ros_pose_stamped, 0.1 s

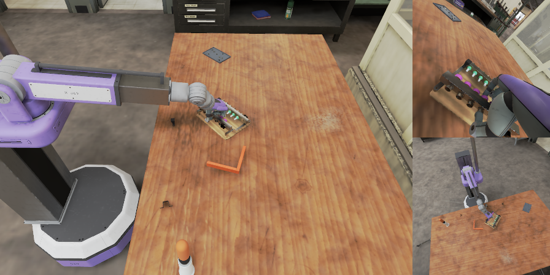R 744 122 804, -2 -3 -100, 75 67 -3, 14, tips 16 24 105, 17 74 106, 7 33 70, -8 29 64, -17 31 56. Base. Camera 723 -740 1655, -1 66 -75, 100 2 0
pose: {position: {x: 0.7440, y: 0.1222, z: 0.8044}, orientation: {x: -0.409, y: -0.913, z: 0.017, w: 0.002}}
gripper: {position: 0.0143}
thumb: {thumb_x: 0.0159, thumb_y: 0.0238, thumb_z: 0.1053}
index: {index_x: 0.0167, index_y: 0.0736, index_z: 0.1059}
middle: {middle_x: 0.0067, middle_y: 0.0327, middle_z: 0.0700}
ring: {ring_x: -0.0078, ring_y: 0.0289, ring_z: 0.0638}
little: {little_x: -0.0170, little_y: 0.0312, little_z: 0.0562}
base: {forward: 0.0000, left: 0.0000, turn_left: 0.000}

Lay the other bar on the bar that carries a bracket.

pose: {position: {x: 0.7440, y: 0.1210, z: 0.7991}, orientation: {x: -0.417, y: -0.909, z: 0.012, w: 0.001}}
gripper: {position: 0.0000}
thumb: {thumb_x: 0.0160, thumb_y: 0.0381, thumb_z: 0.0981}
index: {index_x: 0.0196, index_y: 0.0569, index_z: 0.0989}
middle: {middle_x: 0.0067, middle_y: 0.0328, middle_z: 0.0700}
ring: {ring_x: -0.0080, ring_y: 0.0292, ring_z: 0.0627}
little: {little_x: -0.0165, little_y: 0.0312, little_z: 0.0575}
base: {forward: -0.0001, left: -0.0002, turn_left: 0.000}
